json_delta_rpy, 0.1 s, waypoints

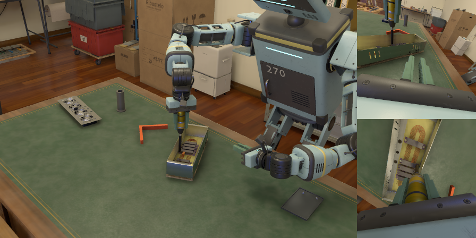R 580 -169 145, 2 3 -100, 89 -46 0, 32. L 500 62 115, -17 -97 -18, -99 17 0, 12. Base. Camera 1550 775 918, -62 -62 -48, -71 70 2

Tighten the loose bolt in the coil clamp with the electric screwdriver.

{"right": {"position": {"x": 0.0, "y": 0.1, "z": 2.5}, "rotation": {"roll": 0.0, "pitch": 0.0, "yaw": 1.8}, "grip": 0.00}, "left": {"position": {"x": 0.2, "y": 0.4, "z": -0.3}, "rotation": {"roll": -0.1, "pitch": -0.6, "yaw": -0.2}}, "base": {"forward": 0.0, "left": -0.7, "turn_left": 0.0}}
